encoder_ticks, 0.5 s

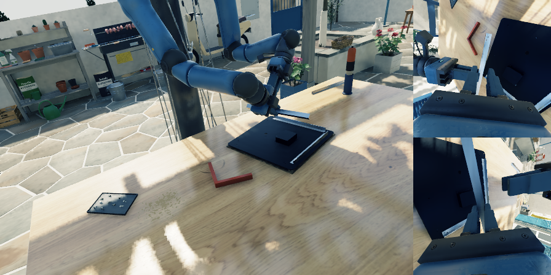R joints -17 28 59 48 -91 -4, 518 95 937, -26 69 -67, -24 63 74, 15. L joints 11 -3 110 44 -96 19, 459 131 975, 24 -66 -71, -25 66 -70, 24. Torso joints 776. Base. Camera 1182 -474 1342, -80 35 -49, 47 87 -16
1850,2369,2725,2592,1016,2004,15,2172,2012,3303,2553,958,2263,24,776,0,0,2048

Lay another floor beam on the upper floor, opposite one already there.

1845,2369,2722,2594,1020,2002,12,2173,2012,3303,2553,958,2262,24,776,0,0,2048
